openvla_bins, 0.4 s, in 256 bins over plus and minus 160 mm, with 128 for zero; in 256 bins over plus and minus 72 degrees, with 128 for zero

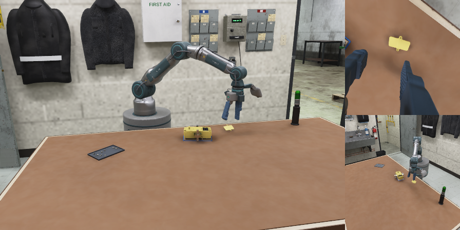R 360 14 1582, 2 96 28, 92 -13 38, 69. Base. Camera 550, -2 -96 -28

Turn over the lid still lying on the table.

123 147 155 110 130 113 196 128 128 128
